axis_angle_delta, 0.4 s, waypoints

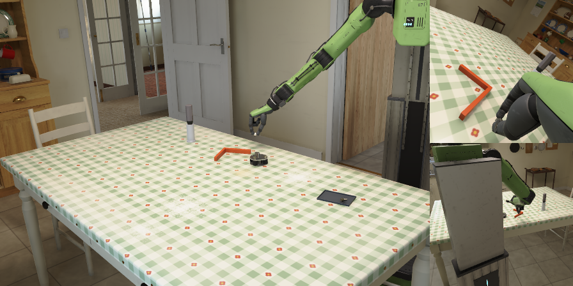R 389 -588 86, 14 -10 -99, 44 -89 15, 0, tips 15 37 124, 16 58 125, 6 44 67, -10 41 60. Base. Camera 2034 423 686, -75 -57 -32, -59 81 -5

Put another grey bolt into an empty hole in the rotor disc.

position: 7.6 6.3 -0.2; rotation: 0.62 -0.75 -0.24 16.5; gripper: 0.0; thumb: 0.1 0.5 -0.2; index: 0.1 -0.5 -0.2; middle: 0.0 0.0 0.0; ring: 0.0 0.0 0.0
base: 0.0 0.0 0.0
